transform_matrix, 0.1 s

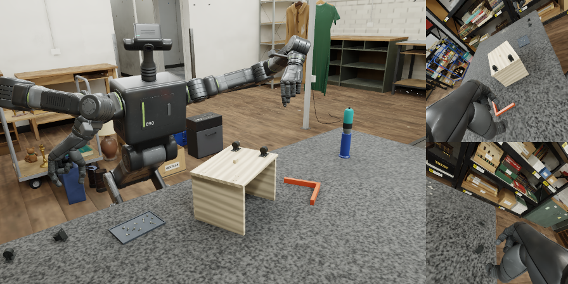R 425 -435 193, 0 0 -100, -40 -92 0, 27, tips 15 18 124, 15 76 126, 6 44 75, -10 40 66, -21 39 59. L 479 367 285, 0 0 -100, -50 87 0, 22, tips 15 -21 124, 15 -72 126, 7 -44 74, -10 -40 66, -22 -39 59. Base. Camera 1332 -568 600, -77 53 -35, 58 81 -4
right matrix: 0.918 -0.397 0.002 0.425 -0.397 -0.918 0.000 -0.435 0.002 -0.001 -1.000 0.193; gripper: 0.027; thumb: 0.015 0.018 0.124; index: 0.015 0.076 0.126; middle: 0.006 0.044 0.075; ring: -0.010 0.040 0.066; little: -0.021 0.039 0.059
left matrix: -0.866 -0.499 -0.003 0.479 -0.499 0.866 -0.003 0.367 0.004 -0.001 -1.000 0.285; gripper: 0.022; thumb: 0.015 -0.021 0.124; index: 0.015 -0.072 0.126; middle: 0.007 -0.044 0.074; ring: -0.010 -0.040 0.066; little: -0.022 -0.039 0.059
base: 0.000 0.000 0.000

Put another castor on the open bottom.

right matrix: 0.833 -0.553 -0.001 0.421 -0.553 -0.833 0.000 -0.457 -0.001 0.000 -1.000 0.181; ring: -0.010 0.040 0.065
left matrix: -0.866 -0.499 -0.004 0.479 -0.499 0.866 -0.003 0.367 0.005 0.000 -1.000 0.285; ring: -0.010 -0.041 0.066
